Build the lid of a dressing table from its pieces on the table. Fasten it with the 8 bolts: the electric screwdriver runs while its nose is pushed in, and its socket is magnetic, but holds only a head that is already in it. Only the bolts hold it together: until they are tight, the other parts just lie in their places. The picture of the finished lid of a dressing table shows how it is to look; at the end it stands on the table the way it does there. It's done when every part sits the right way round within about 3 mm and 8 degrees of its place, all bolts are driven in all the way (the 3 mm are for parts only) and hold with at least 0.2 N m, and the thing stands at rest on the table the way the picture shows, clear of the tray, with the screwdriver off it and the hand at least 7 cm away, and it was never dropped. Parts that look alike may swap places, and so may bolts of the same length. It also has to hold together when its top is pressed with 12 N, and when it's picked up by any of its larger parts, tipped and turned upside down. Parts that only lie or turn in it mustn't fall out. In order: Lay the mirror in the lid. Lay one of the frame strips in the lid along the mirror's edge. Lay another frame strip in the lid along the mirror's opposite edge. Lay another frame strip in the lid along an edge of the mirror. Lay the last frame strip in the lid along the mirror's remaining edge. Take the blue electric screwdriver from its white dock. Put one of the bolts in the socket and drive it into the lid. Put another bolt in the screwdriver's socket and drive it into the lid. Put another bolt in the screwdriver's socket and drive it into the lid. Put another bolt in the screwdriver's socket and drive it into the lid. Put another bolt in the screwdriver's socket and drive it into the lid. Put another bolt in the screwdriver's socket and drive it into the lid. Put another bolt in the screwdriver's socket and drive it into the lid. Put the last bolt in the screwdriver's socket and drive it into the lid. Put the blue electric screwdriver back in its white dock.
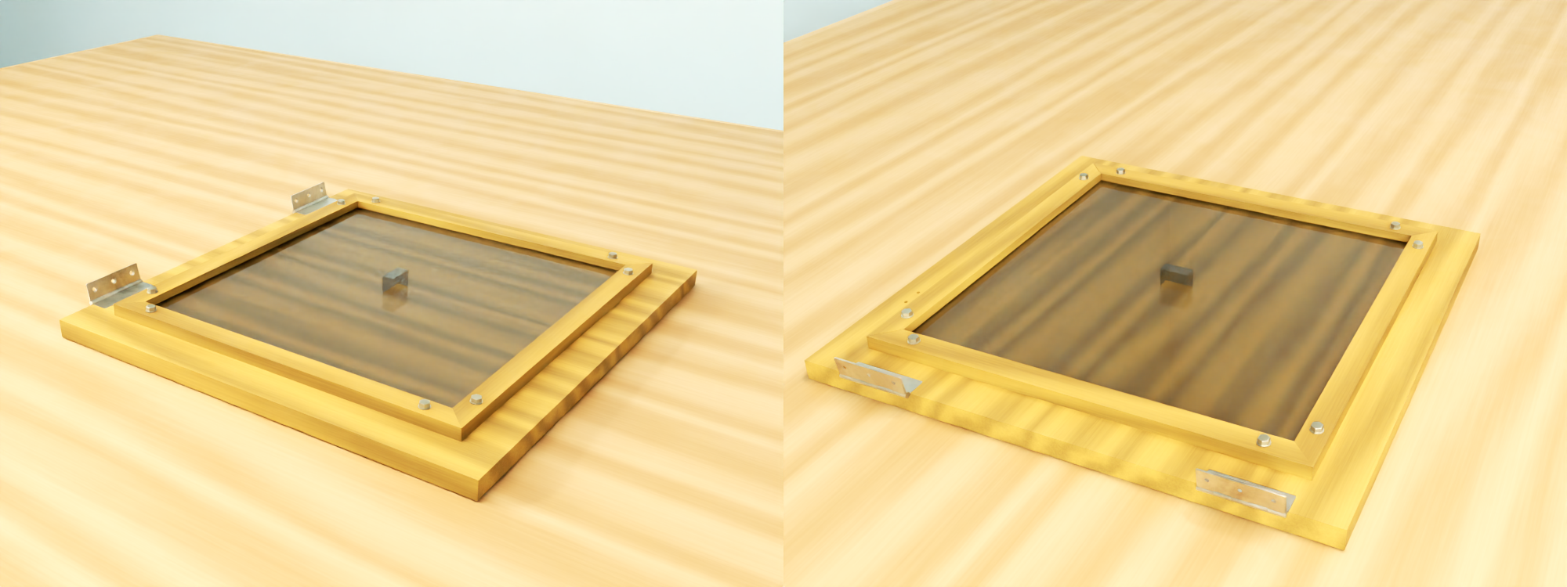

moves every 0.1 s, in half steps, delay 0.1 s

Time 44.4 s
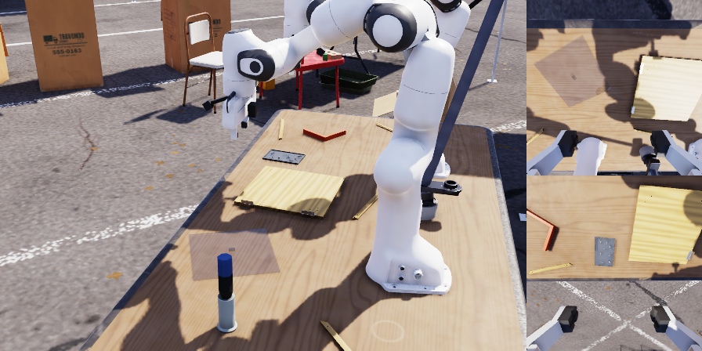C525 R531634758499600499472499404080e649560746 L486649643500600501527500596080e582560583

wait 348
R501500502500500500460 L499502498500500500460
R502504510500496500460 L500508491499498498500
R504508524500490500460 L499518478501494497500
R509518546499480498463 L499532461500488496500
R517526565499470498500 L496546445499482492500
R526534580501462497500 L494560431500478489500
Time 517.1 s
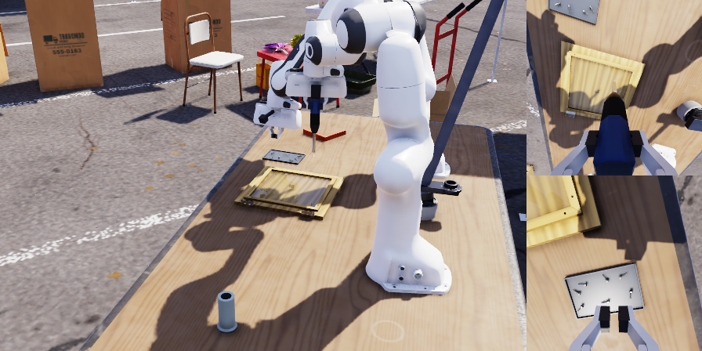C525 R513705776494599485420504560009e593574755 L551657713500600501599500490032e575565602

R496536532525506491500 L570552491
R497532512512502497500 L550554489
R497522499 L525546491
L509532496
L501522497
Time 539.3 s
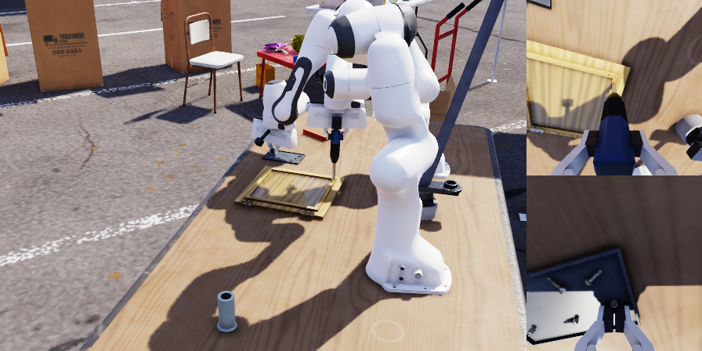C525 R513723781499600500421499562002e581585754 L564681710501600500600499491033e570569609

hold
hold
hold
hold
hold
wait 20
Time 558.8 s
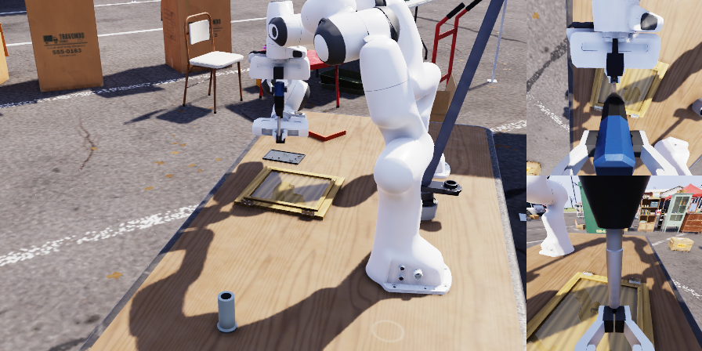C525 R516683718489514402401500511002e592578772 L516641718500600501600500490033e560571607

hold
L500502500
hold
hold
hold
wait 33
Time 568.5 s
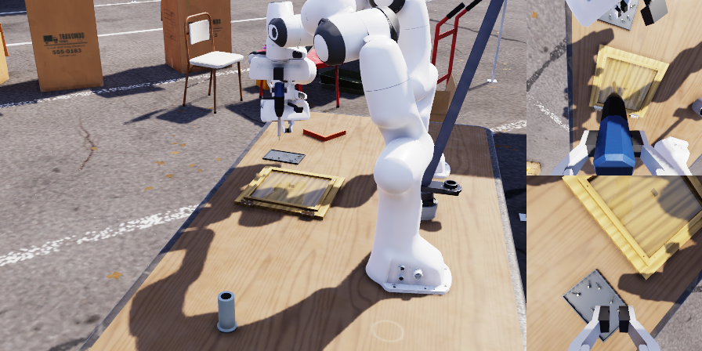C525 R526695764508594467418488445010e607567760 L516641718500600501600500490033e560571607

R511520561551450522500
R507520547538440518500
R503514532526432515500
R501512517515426509500
R501508506506424504500
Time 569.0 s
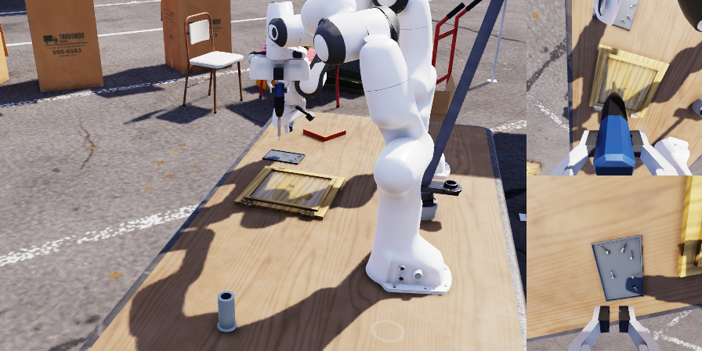C525 R527699775500600499461499408010e608566760 L516641718500600501600500490033e560571607

R501508502501426502500
R500508500501426502500
R500510500500428500500
R499508498500428500500
R498506501500426500500
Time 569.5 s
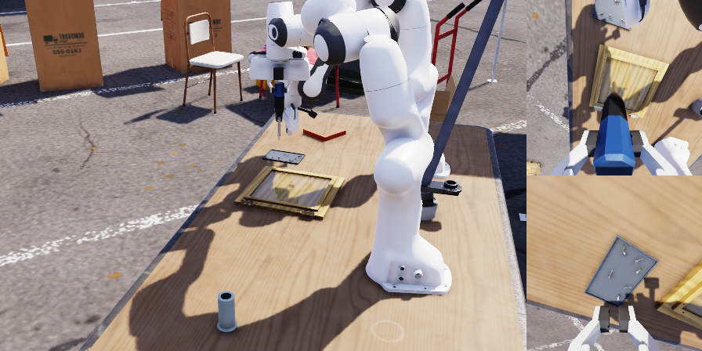C525 R527701775499600500528500404010e607567762 L516641718500600501600500490033e560571607

R498506501500426500500
R498506501500428500500
R500508500500428500500
R501508502500426500500
R501508502500426500500
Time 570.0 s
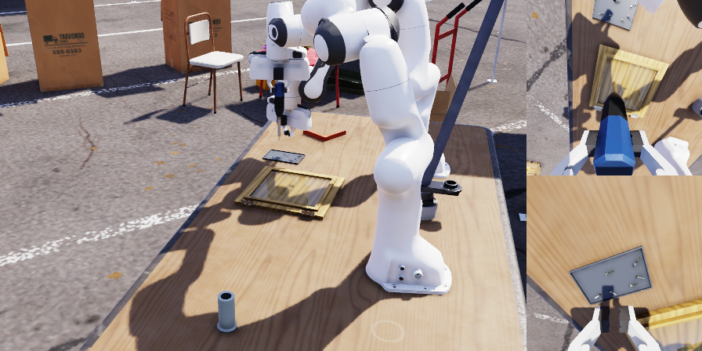C525 R527703775500600500583500444010e606568765 L516641718500600501600500490033e560571607

R499508503500428500500
R500510500500428500500
R500510500498428501500
R497508499498426501500
R496508502500426500500e498508525
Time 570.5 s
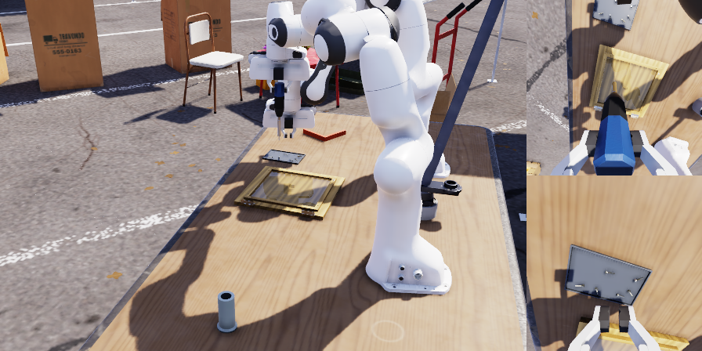C525 R527705776499600500600501509010e604570768 L516641718500600501600500490033e560571607

R498508501500428500500
R499508503500428500500
R498508501500426500500
R500510500500426500500
R500508500498428501500
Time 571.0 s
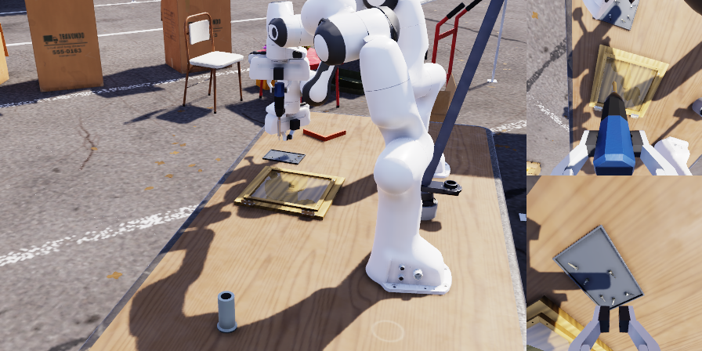C525 R526707776500600500571500570010e604572774 L516641718500600501600500490033e560571607

R499508503498434501500
R499512503500446500500
R501518502500462500500
R500526500500482500500
R499526498
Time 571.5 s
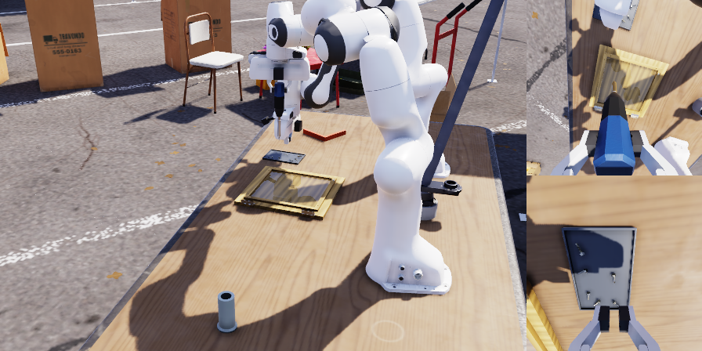C525 R526711776499600500535500594010e602575779 L516641718500600501600500490033e560571607

R499516498500500500500
R500504500
hold
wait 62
R500504500500498500500
R502514499500492500500
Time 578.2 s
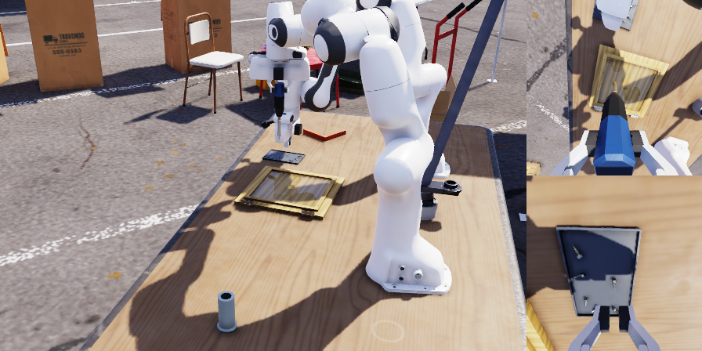C525 R526713776499600500535500594010e600576780 L516641718500600501600500490033e560571607

R503524501500488500500
R503530501500486500500
R502528499500488500500
R502526499500490500500
R500518500 L500492500
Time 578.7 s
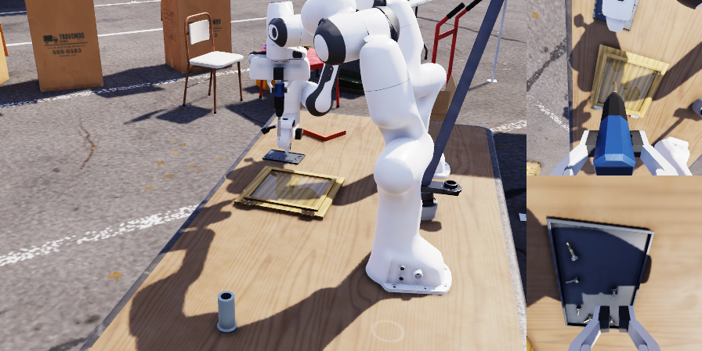C525 R527720776500600500525500597010e596580783 L516641718500600501600500490033e560571607

R503514501 L500482500
R500508500 L499478503
R500506500 L499484507
R500506500 L497504514e482512508
L497532523
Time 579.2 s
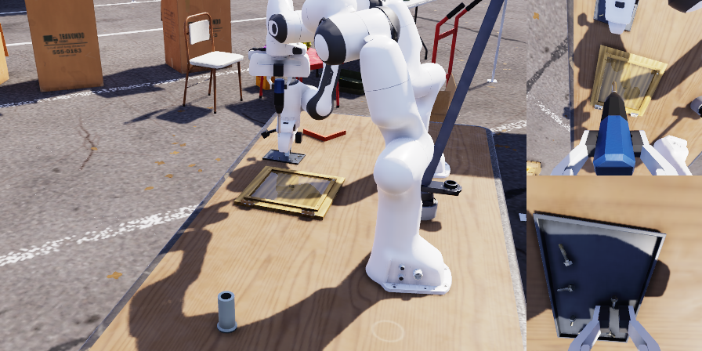C525 R527723776499600500524500597010e595582784 L516638719500600501600500490033e559572608

R500504500 L494560531
L496574541
R500504500 L496582545
L497586549
L499582542
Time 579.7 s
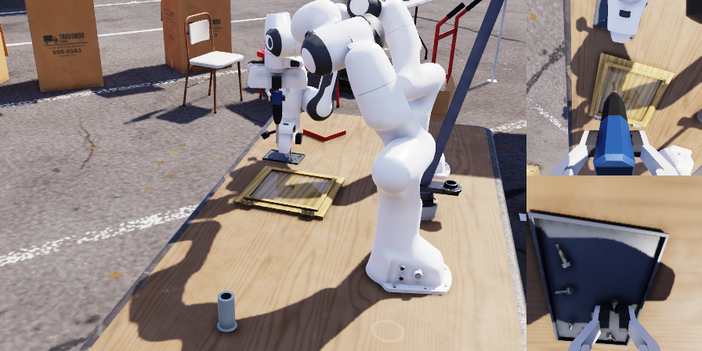C525 R527724776499600500524500597010e594582784 L515655729500600500600500490033e550583618

R498500501 L499572527
L499554513
L497536503
L498524501
L500520500
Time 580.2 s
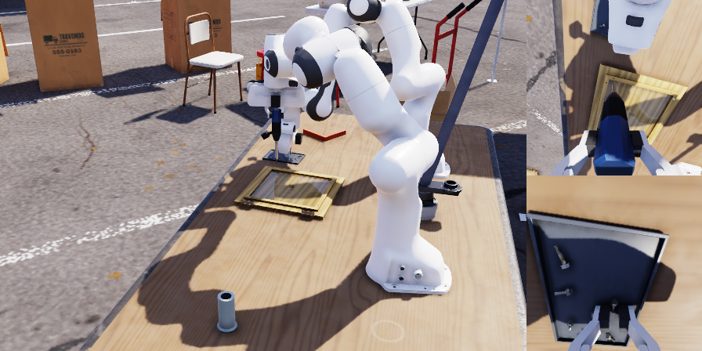C525 R527724776499600500524500597010e594582784 L514671734500600501600500490033e547589622

L501516502
L500512500
L502506499
L502502499
hold
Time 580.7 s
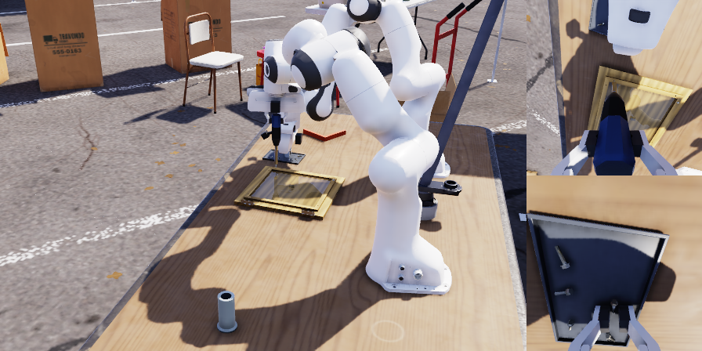C525 R527724776499600500524500597010e594582784 L514675734500600501600500490033e547590623

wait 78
R500500500500500500490
L500500500
L498502501
L498504501
L498504501
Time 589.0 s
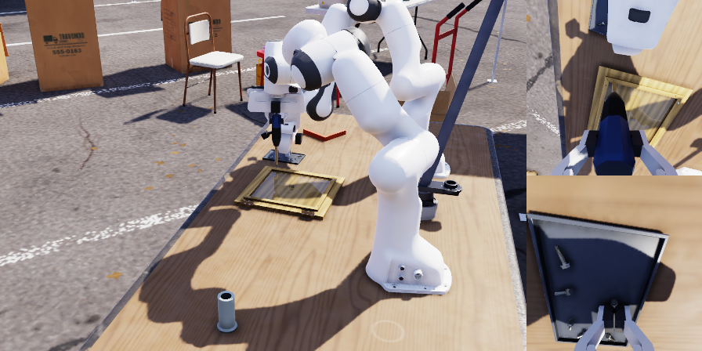C525 R527724776499600500524500597002e594582784 L514675734500600501600500490033e546590623

L500504500
L500504500
L500504500
L499504498
hold
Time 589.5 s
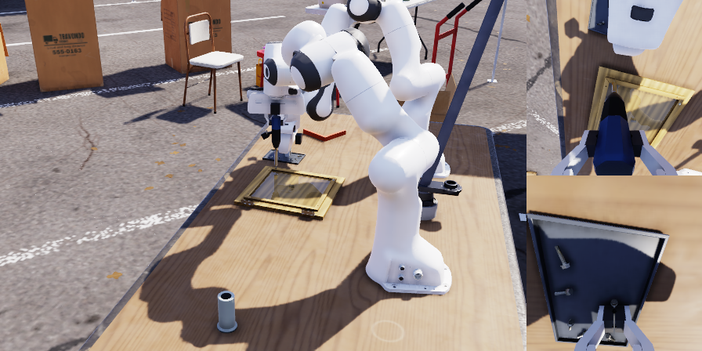C525 R527724776499600500524500597002e594582784 L514677734500600501600500490033e546590623

hold
hold
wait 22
L500500500
L500504500
L500508500
